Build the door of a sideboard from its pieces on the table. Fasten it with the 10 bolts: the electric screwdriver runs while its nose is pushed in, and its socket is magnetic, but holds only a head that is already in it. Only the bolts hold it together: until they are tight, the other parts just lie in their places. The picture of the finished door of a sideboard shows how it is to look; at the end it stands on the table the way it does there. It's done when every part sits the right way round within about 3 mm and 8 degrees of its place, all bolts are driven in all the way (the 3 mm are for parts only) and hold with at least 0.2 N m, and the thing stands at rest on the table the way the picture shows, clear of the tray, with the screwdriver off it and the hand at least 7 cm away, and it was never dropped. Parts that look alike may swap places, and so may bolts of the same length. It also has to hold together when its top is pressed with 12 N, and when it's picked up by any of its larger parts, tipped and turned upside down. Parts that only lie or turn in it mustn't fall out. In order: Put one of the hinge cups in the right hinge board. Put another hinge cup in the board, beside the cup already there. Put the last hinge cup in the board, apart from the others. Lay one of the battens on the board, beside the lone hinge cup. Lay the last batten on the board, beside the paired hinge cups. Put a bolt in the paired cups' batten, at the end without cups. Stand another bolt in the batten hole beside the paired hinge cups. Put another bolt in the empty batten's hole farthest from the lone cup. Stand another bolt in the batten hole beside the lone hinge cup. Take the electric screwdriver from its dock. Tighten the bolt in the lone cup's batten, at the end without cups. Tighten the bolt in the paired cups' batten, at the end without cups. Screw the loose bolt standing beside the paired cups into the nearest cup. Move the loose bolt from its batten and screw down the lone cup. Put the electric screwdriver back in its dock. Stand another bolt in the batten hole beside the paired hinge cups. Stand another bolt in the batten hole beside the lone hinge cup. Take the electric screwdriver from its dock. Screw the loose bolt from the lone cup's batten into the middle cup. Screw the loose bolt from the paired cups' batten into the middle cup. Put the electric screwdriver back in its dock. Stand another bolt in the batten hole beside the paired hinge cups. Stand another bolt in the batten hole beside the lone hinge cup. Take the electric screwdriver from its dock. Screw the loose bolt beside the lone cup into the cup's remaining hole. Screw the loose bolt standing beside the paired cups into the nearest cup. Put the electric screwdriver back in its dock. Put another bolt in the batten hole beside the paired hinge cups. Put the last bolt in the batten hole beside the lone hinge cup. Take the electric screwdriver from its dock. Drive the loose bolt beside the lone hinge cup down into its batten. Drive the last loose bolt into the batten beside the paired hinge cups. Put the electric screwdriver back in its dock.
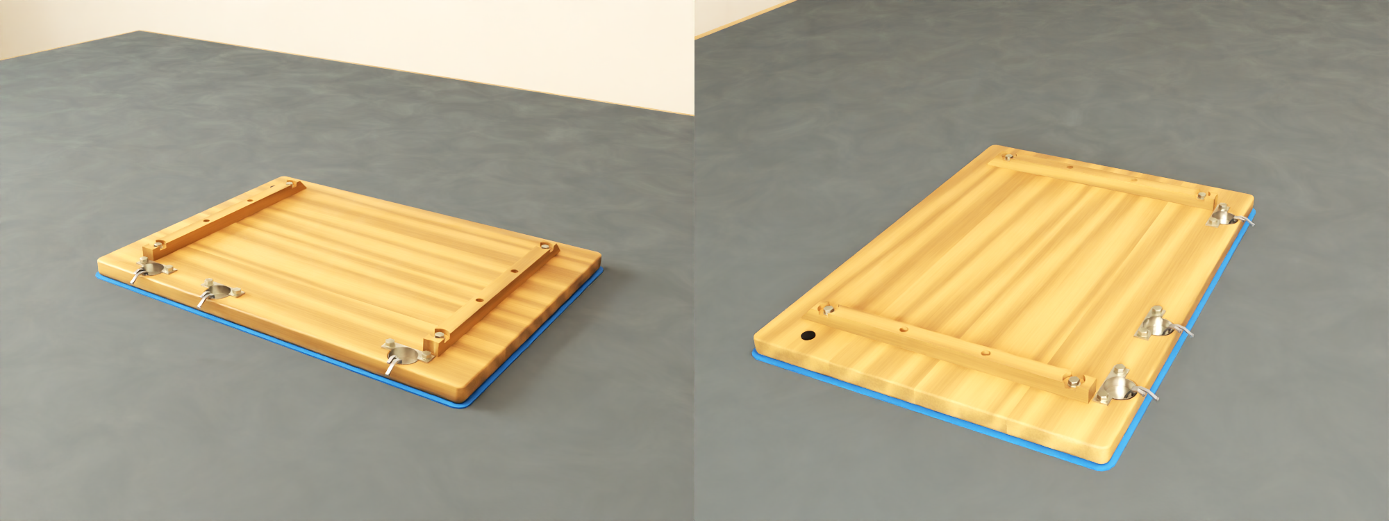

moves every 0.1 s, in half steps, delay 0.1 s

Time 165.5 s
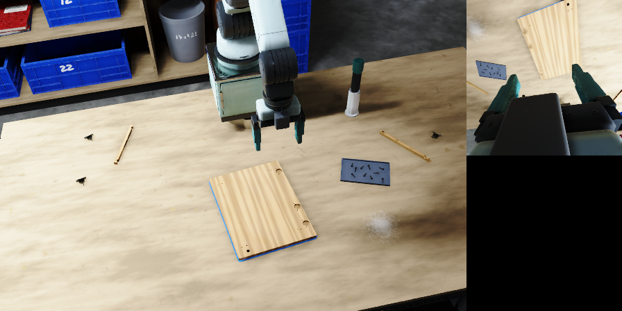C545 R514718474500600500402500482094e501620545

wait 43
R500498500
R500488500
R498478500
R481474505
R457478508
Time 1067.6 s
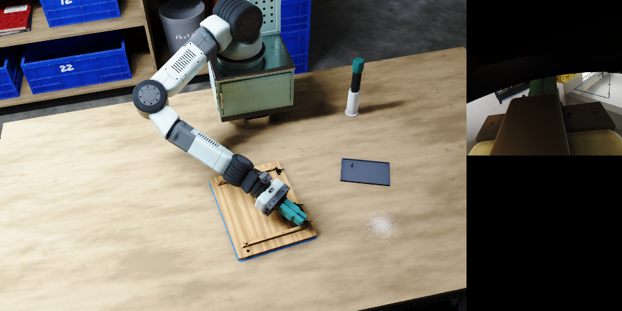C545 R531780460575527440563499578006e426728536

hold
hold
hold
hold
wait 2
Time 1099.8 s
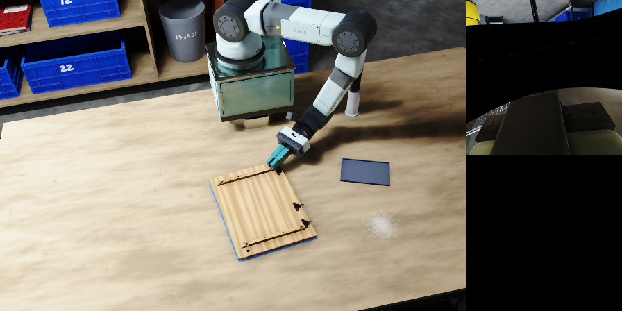C545 R511784517430527434569500427006e571689547

R500500500500500500512
hold
hold
hold
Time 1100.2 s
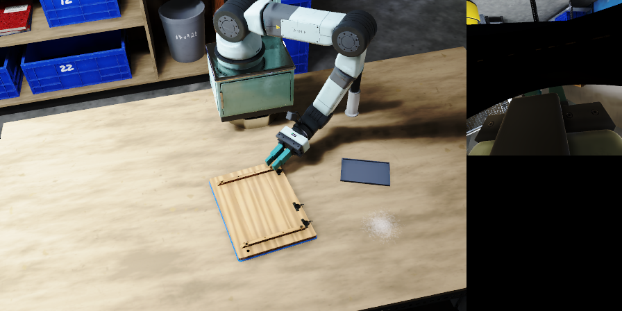C545 R511783517430528434569500427018e570688547

hold
hold
hold
hold
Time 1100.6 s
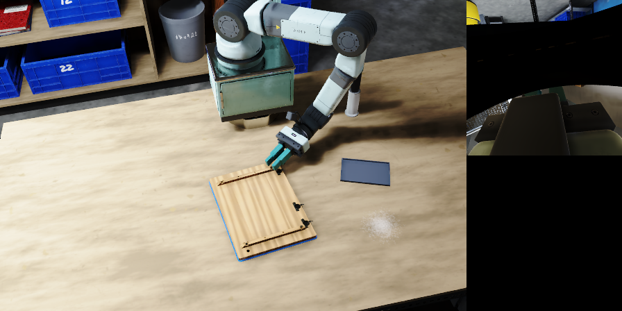C545 R511783517430527434569500427018e570688547

hold
hold
hold
hold
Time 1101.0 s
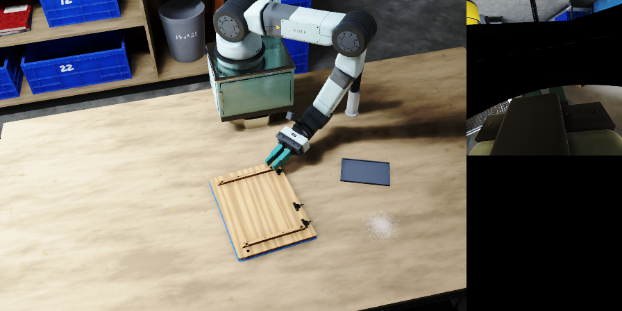C545 R511783517430527434569500427018e570688547

hold
hold
hold
hold
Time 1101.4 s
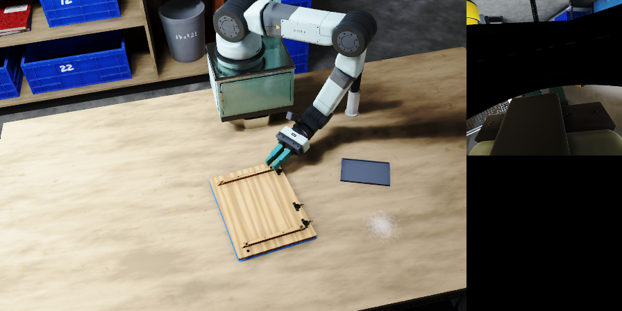C545 R511783517430527434569500427018e570688547

hold
hold
hold
hold
